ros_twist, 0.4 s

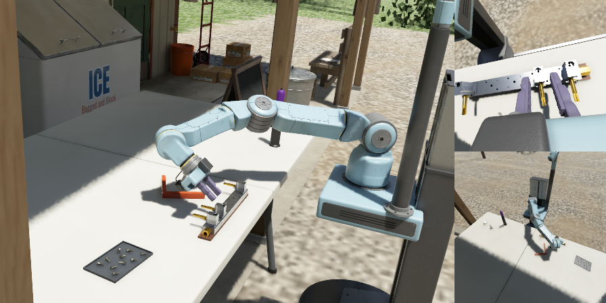R 440 462 85, -78 0 -62, 0 100 0, 29. Base. Camera -9 1705 720, 30 -88 -36, -93 -35 9

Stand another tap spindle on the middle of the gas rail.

twist: {linear: {x: 0.001, y: 0.001, z: 0.094}, angular: {x: -0.08, y: -0.09, z: -0.10}}
gripper: {position: 0.029}
cmd_vel: {linear: {x: 0.000, y: 0.000}, angular: {z: 0.000}}
